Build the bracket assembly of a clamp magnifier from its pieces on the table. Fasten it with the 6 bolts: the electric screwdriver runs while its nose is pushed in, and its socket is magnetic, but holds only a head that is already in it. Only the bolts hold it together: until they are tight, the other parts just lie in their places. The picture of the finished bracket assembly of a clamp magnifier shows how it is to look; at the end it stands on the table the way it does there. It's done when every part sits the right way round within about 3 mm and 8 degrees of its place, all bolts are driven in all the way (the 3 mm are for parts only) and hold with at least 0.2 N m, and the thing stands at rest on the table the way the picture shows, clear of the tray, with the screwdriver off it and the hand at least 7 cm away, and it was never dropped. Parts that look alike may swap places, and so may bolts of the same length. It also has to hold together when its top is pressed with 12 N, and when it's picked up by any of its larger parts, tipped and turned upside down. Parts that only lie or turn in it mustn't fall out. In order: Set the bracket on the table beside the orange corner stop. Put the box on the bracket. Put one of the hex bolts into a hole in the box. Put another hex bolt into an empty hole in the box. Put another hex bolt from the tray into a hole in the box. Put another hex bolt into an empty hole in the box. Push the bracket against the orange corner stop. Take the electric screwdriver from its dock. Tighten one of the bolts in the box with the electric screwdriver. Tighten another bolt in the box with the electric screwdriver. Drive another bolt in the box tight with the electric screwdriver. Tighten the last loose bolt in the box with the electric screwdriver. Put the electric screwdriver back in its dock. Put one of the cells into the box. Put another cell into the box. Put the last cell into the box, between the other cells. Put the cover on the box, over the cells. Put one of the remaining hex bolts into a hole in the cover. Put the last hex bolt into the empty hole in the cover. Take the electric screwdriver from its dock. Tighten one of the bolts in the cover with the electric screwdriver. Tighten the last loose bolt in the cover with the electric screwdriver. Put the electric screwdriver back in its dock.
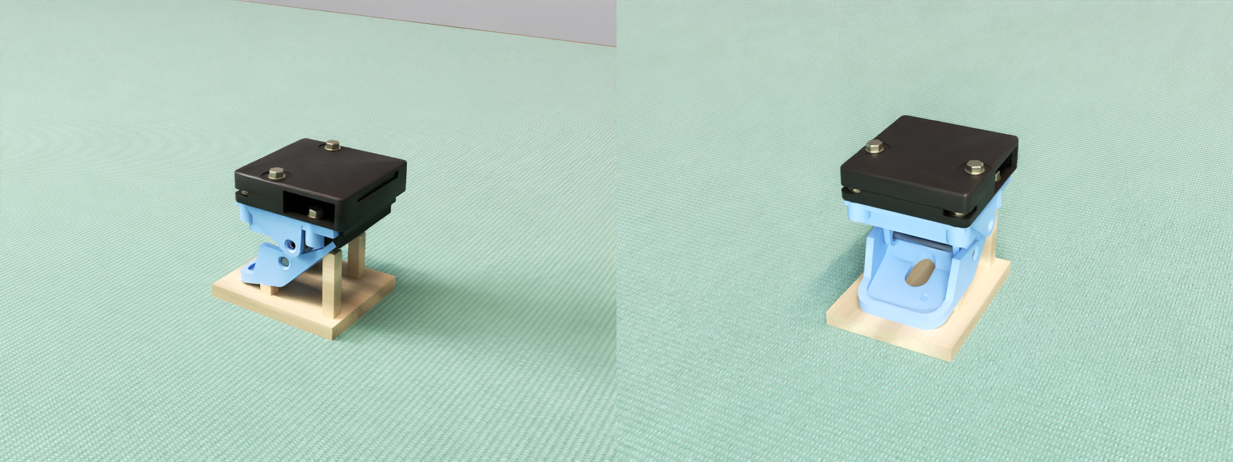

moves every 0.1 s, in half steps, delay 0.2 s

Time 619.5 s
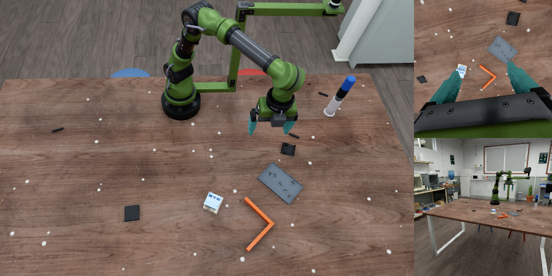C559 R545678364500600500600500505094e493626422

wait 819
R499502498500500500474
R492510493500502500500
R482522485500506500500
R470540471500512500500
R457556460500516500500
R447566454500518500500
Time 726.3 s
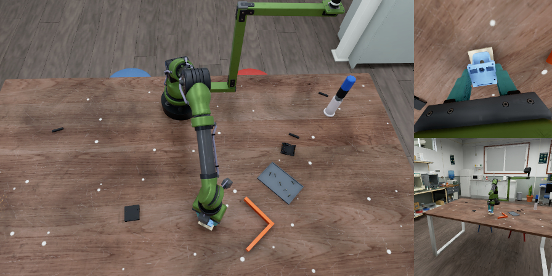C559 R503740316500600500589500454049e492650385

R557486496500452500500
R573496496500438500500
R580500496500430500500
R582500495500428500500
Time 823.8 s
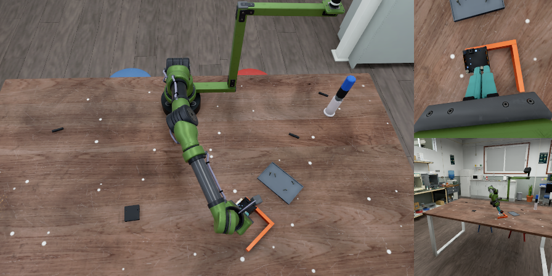C559 R532736318535588533569499428006e482675370

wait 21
R500502500
R499504498
R497504499
R498504501
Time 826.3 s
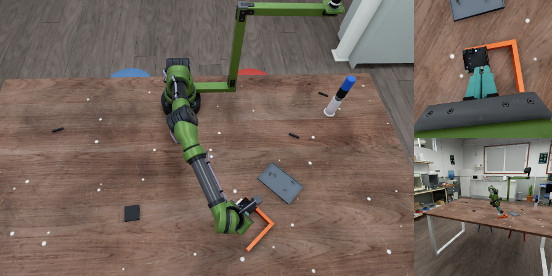C559 R532737318535588533569500428006e482674370

R500504500
R500504500
R500504500
R500504500
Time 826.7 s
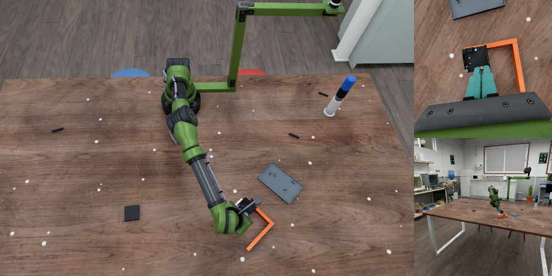C559 R532737318535588533569499428006e482675370

R500504500
R500502500499498503500
R499502498497500504500
R500500500496500500500
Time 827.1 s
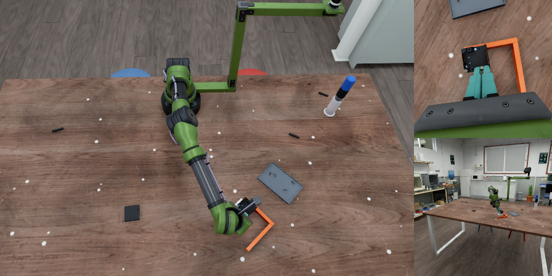C559 R532738318534588533570500428006e482675369

R500500500498500497500
R502500499502500495500
R503500501503500494500
R501500502505500497500
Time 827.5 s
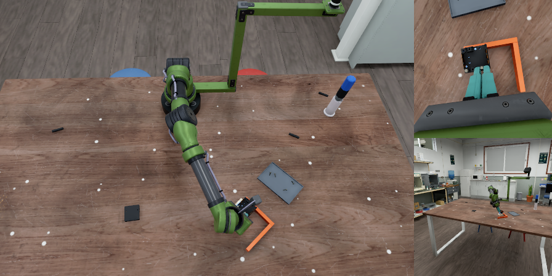C559 R532738318535588532569498428006e481674370

R501500502507500501500
R500500500505500504500
R498500501503500505500
R498500501499500507500
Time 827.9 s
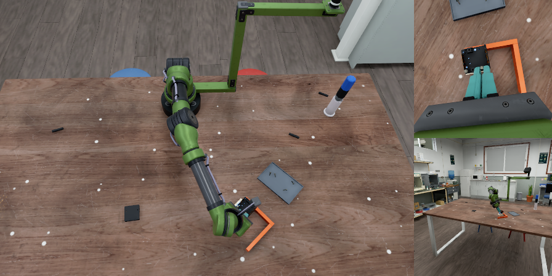C559 R532738318536586535569500428006e482677369

R499500498497500506500
R499500498495500503500
R499500498493500499500
R500502500498500497500
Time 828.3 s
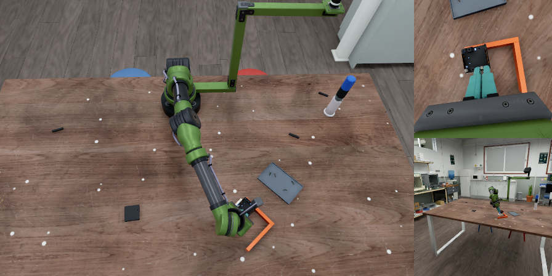C559 R532738318532588534569502428006e483676369

R501502502503500496500
R500502500503500496500
hold
R500500500
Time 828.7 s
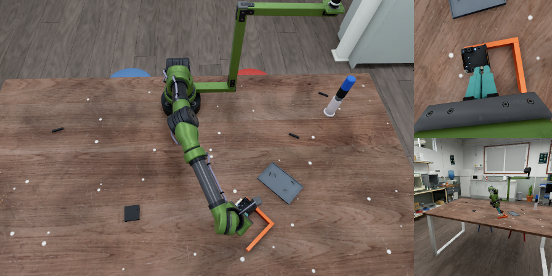C559 R532739318534588533569500428006e482676369

hold
hold
hold
hold
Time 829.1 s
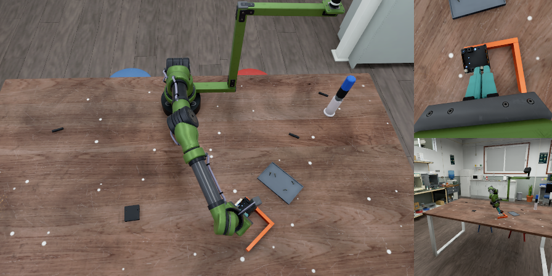C559 R532739318535588533569500428006e482676369

hold
hold
hold
hold
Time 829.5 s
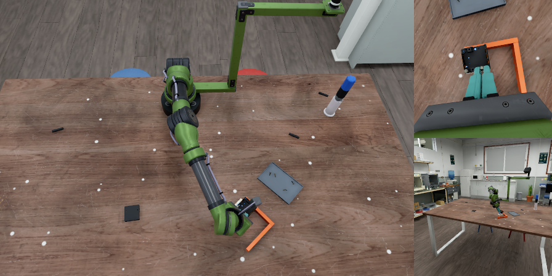C559 R532739318535588533569500428006e482676369

hold
hold
hold
hold
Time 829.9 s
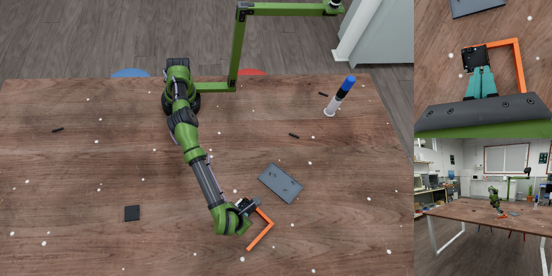C559 R532739318535588533569500428006e482676369

hold
hold
hold
hold
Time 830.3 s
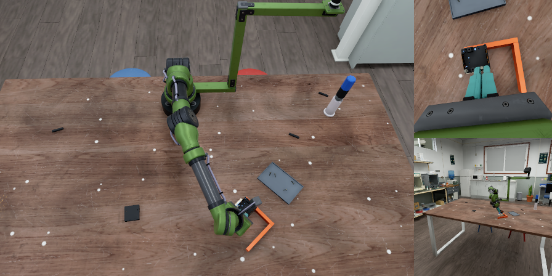C559 R532739318535588533569500428006e482676369

hold
hold
hold
hold
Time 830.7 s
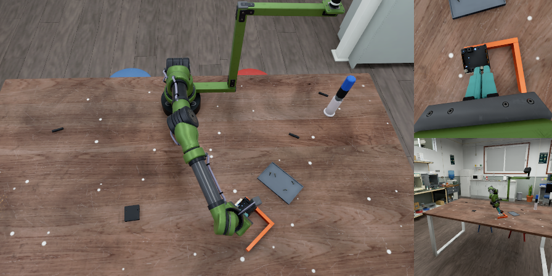C559 R532739318535588533569500428006e482676369

hold
hold
hold
hold
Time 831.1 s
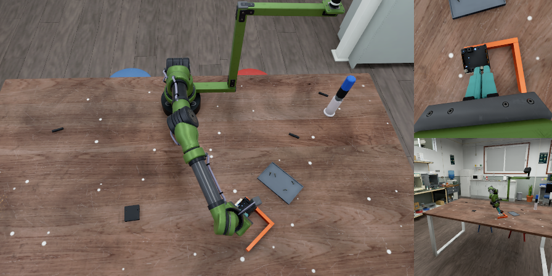C559 R532739318535588533569500428006e482676369

hold
hold
hold
hold
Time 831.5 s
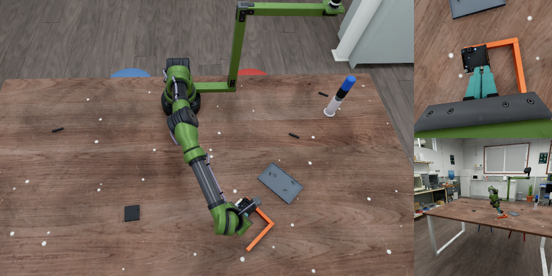C559 R532739318535588533569500428006e482676369

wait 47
R500500500500500500504
hold
hold
R500498500
R500494500
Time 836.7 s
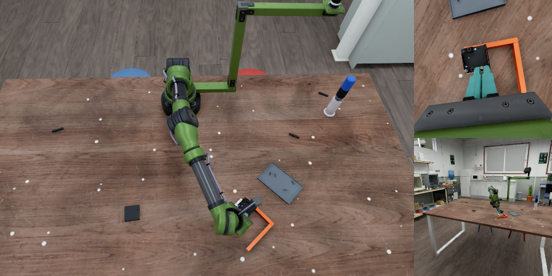C559 R532739318535588533569500428006e482676369

R500482500
R501470502500500500504
R507462508494496501500
R513458516487490501500e486452517
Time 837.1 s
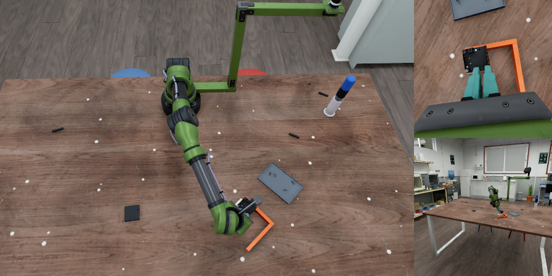C559 R532736318535588533569500428014e482675370

R525460529476482502500
R540468547463476504500
R551474559456468506500
R556480563450464509500
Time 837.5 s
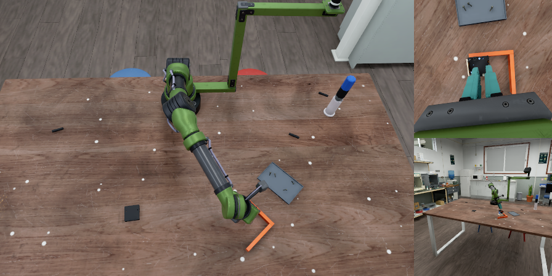C559 R536728323531592524576491436014e480665373

R560486567450464512500
R559490568453464515500
R559500568455462518500
R558510566455462523500e551466554
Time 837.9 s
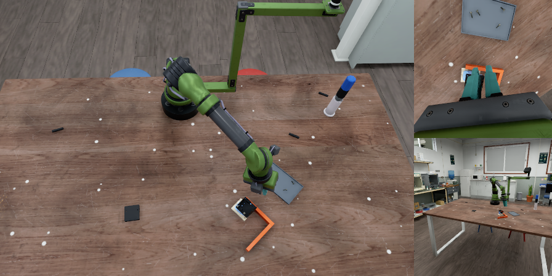C559 R549724337521598495591479464014e481645387

R557526565458466523500
R554540559463468523500
R543554549470474521500
R533562539477482517500
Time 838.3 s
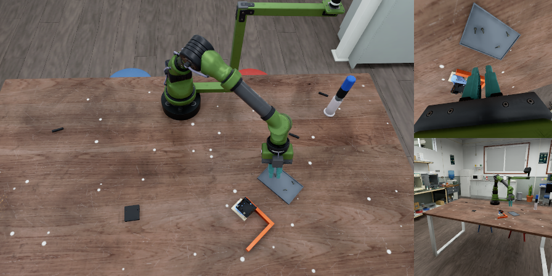C559 R561727351510594468599488495014e492637399

R521552525486488512500
R510536513494494506500
R502518503
R500506500500500500500
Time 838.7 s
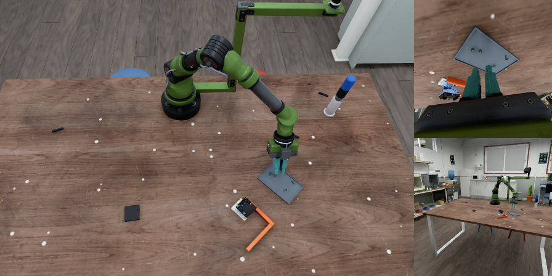C559 R567739358504589455600500509014e506640403

hold
hold
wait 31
R500502500496500500500
R500506500488500500500
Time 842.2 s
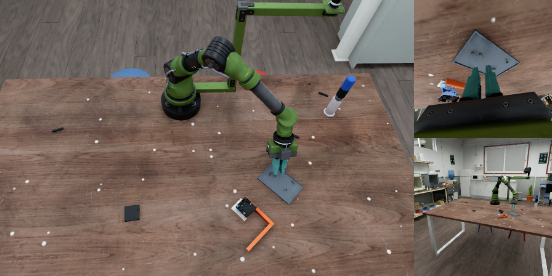C559 R567740358504589455600500509014e507641403

R500512500476500497500
R498520501463500495500
R500524504459498496500e547514531
R500526504461498496500
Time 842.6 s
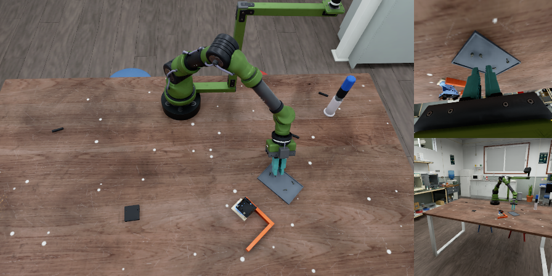C559 R567742358505583444600501509014e510641406

R499522503470500496500
R501516502482500496500
R500510500493500499500
R500508500
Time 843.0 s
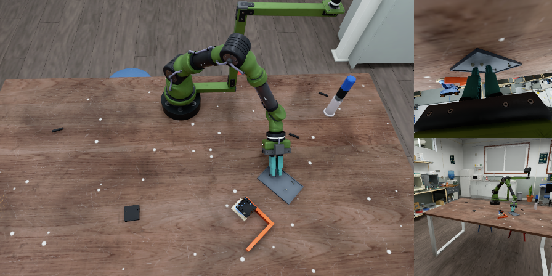C559 R567747359507566425599500510014e520645411

hold
hold
hold
hold
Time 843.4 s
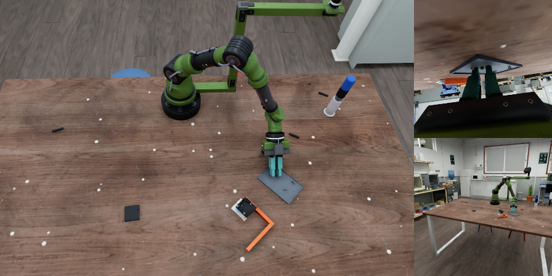C559 R567749359507565424599501510014e522646411

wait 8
R500500500500500500496
hold
R500500500500500500496
R500500500500500500497
hold
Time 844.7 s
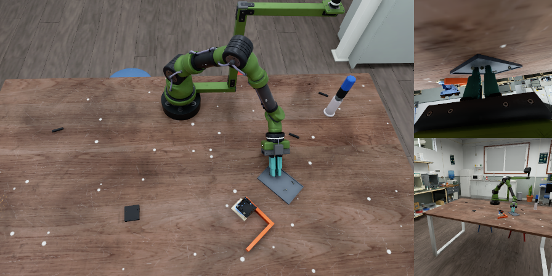C559 R567749359507565424599501510010e522646411

R500500500500500500497
hold
hold
hold
